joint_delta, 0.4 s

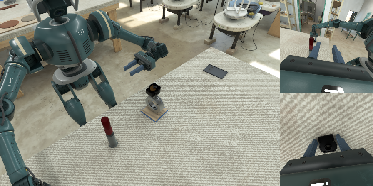R joints 83 36 -121 36 -64 66 -123, 585 -434 12, 0 0 -100, -88 -47 0, 62. L joints 34 49 -21 107 -48 66 -59, 428 131 316, 0 -100 -9, -100 0 0, 40. Torso joints 359. Base. Camera 974 -211 836, -56 40 -73, 63 78 -5

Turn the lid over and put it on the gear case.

R498499501497501499498496 L501499499499500500500500
